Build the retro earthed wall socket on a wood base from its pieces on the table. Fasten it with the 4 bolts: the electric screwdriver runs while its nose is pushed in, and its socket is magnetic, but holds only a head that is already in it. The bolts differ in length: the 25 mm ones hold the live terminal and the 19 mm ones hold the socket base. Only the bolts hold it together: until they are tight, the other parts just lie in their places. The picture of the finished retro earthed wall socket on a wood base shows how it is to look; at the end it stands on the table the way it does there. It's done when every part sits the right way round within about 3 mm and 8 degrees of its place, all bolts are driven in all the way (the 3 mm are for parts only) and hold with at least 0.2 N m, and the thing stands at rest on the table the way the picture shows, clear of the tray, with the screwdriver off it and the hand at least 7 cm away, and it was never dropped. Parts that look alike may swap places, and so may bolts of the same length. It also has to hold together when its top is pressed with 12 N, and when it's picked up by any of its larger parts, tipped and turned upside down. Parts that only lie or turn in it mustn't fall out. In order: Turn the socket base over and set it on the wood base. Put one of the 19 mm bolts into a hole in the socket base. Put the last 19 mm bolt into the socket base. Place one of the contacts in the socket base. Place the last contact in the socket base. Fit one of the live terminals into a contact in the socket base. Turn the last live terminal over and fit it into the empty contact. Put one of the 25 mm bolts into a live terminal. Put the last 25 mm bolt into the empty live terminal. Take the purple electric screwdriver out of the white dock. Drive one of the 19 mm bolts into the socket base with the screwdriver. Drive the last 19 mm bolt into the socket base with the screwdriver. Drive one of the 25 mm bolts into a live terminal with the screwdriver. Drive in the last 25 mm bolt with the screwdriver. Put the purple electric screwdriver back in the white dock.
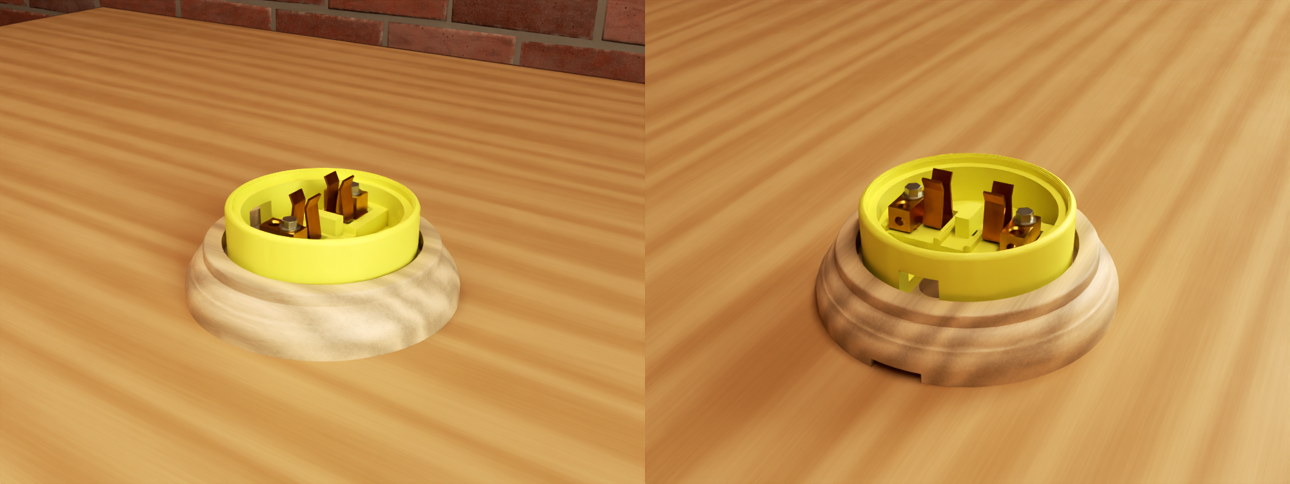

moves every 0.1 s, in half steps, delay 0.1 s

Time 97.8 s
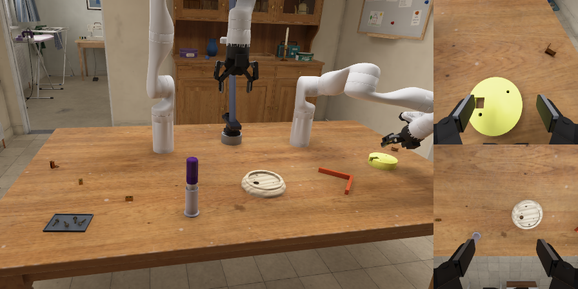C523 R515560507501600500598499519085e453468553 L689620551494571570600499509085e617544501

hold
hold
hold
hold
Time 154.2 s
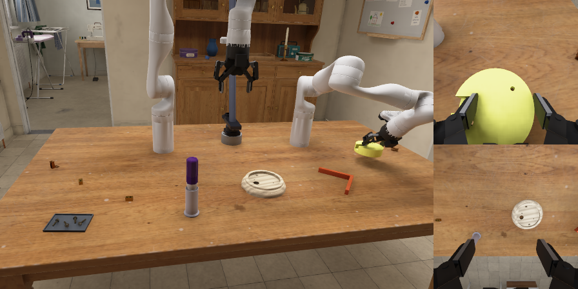C523 R515560507501600500598499519085e453468553 L672623556491574567600505508076e605536503

L476480407465510532500
R502502498502502500497 L459478408460514535500e528426534
R509508494509508498500 L441478417458514536500
R519516485517518495490 L427480428458514538500
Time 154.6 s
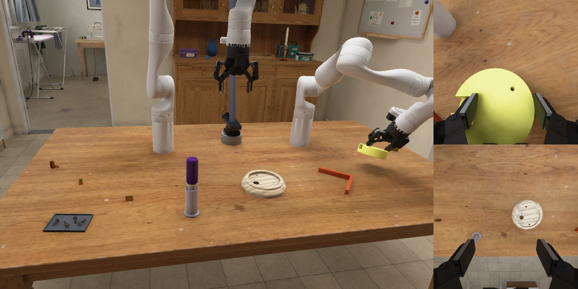C523 R516560506501600502599498517083e454469551 L664619535475586545595531493076e610521510

R532528474530534494500 L417480436458512538500
R546538464542546492493 L410478441456512538500
R554546456551554490500 L405478446458514536500
R557548450554556486492 L405476455458514536500
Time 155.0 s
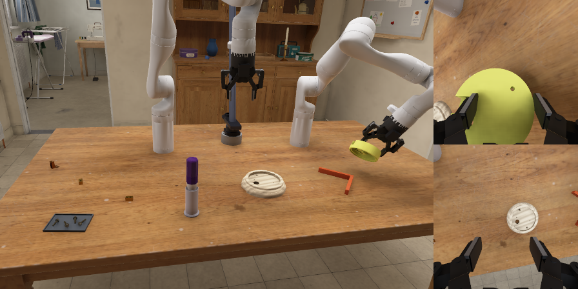C523 R523566501509597523599493490067e462476532 L648615524458587524584548474076e613507519

R559550451556558485500 L402476460458514538500e516462534
R559550451556560485493 L401476464458512538500
R560546453556560487500 L402478460460512537500
R560544453556560487493 L407478455462512535500
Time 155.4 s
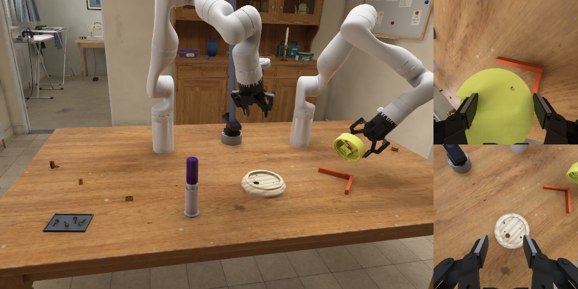C523 R536576491533580550586497448050e465490508 L627611515437578505566556450076e616500525

R563546451556560485500 L406478451462512535500
R563548449556562485492 L404478448465512534500e511508494
R563548451554560484500 L406480449465510532500
R563546451554560486496 L406482449467510530500
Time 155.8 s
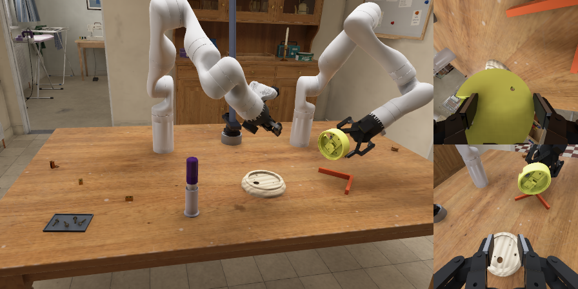C523 R549586481562554557557518420033e461506491 L608606504421561494547554430076e618501525

R570546465547552489500 L414484452470508529500
R581544484536542491500e509550467 L420486460475508525500
R582536506524528493500 L440488472480506518500
R572528518511516496500 L461492482487504512500
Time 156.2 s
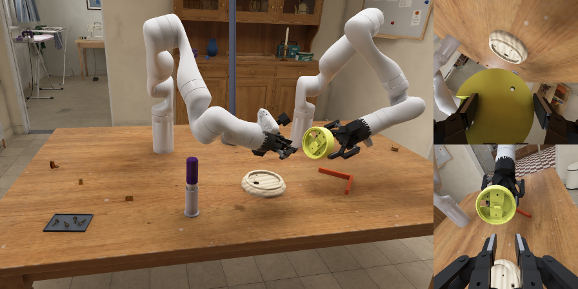C523 R564595475583533546531541414027e463517483 L590603495410543489532546417076e619505522

R555518523 L483496493
R537512520500504500503
R518508510500502500500 L500500500
hold
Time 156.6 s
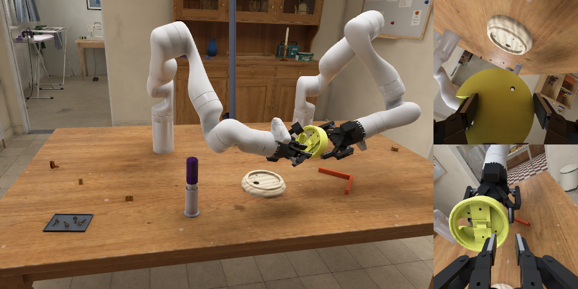C523 R574599479585530543528544414031e467519482 L587602493409539488530543415076e619505522

R502500500500500500496
hold
hold
hold
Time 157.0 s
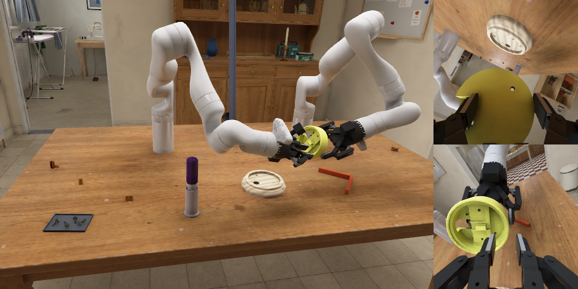C523 R575599479585530543528544414027e467519482 L587602493409539488530544415076e619506521

hold
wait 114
R504500501
R513504505500500498500
R523506509
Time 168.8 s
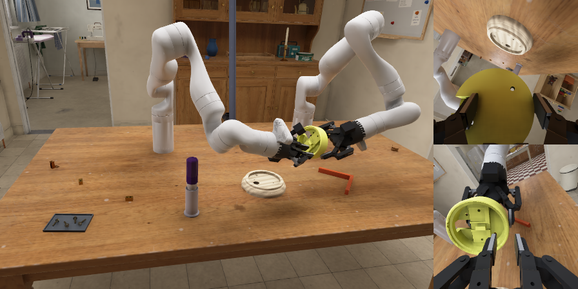C523 R576599479585530543528544414026e467520482 L587602493409539488530544415076e619506521

R526508513
R524504513
R520508510
R517508507500500500500
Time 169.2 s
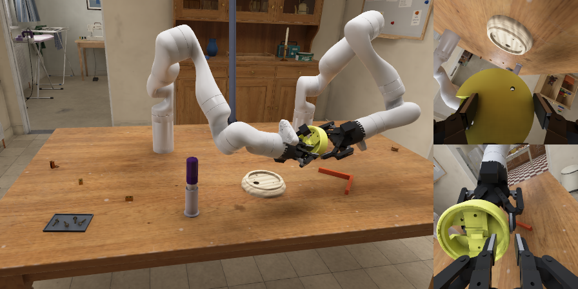C523 R581601482585530543528544415026e470521482 L587602493409539488530544415076e619506521

R513504507
R509502506
hold
hold
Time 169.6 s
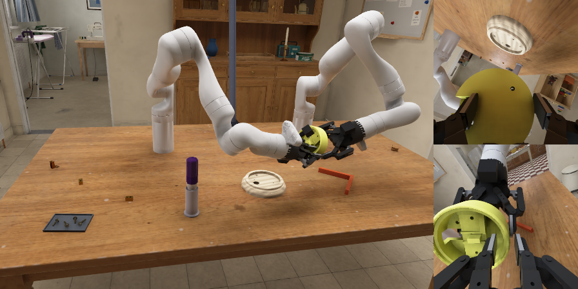C523 R583602483585530543528544415026e472522482 L587602493409539488530544415076e619506521

R500500498
R502500498
hold
hold
hold
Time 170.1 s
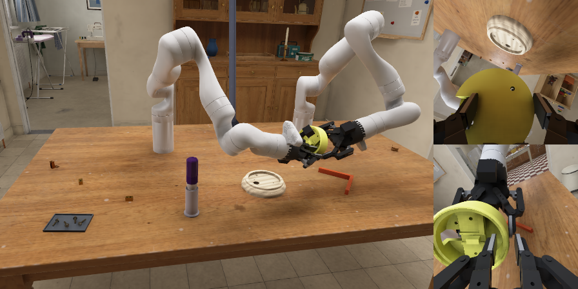C523 R583602483585530543528544415026e472522482 L587602493409539488530544415076e619506521

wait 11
R500500500500500500474
hold
hold
hold
R500500500
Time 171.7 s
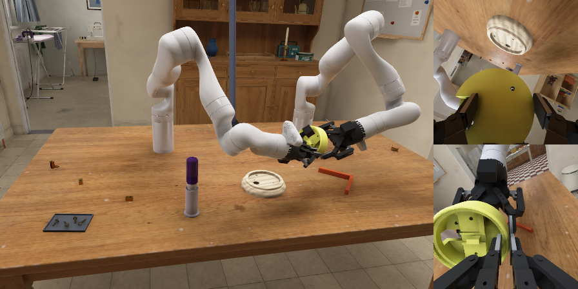C523 R583602483585530543529543415010e472522482 L587602493409539488530544415076e619506521

hold
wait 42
L498500500500500500514
hold
hold
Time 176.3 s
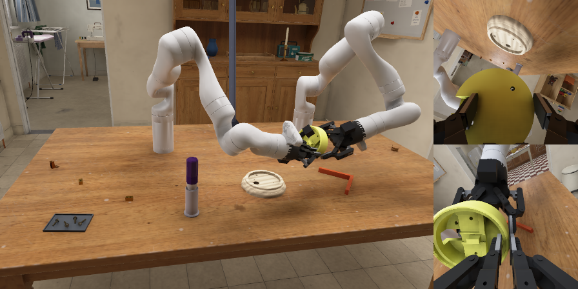C523 R583602483585530543528543414010e472522482 L587602493409539489529544415085e619506521

hold
L505500503
L516504509e507508495
L529510516
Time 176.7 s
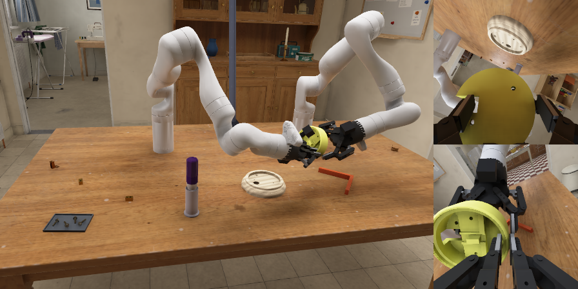C523 R583602483585530543528543414010e472522482 L588602494409539488530543415085e619506521

L540516524
R500500500498498500500 L549516528
R496502501492490500500 L553514533
R491504502484480501500 L553504539
